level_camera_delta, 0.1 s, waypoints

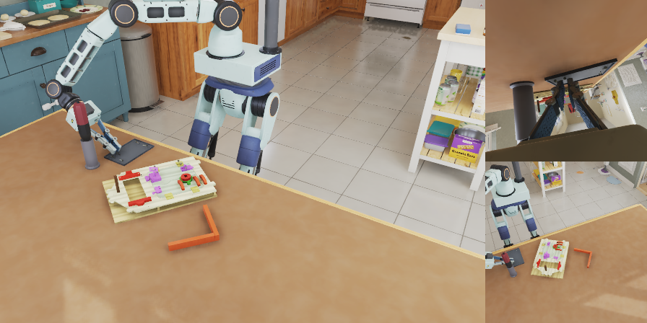R -443 743 1247, 70 56 -45, 54 0 84, 10. Base. Camera 773, 0 54 84, 100 0 0

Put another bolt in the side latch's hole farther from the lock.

R502505499500500501500 B500500500
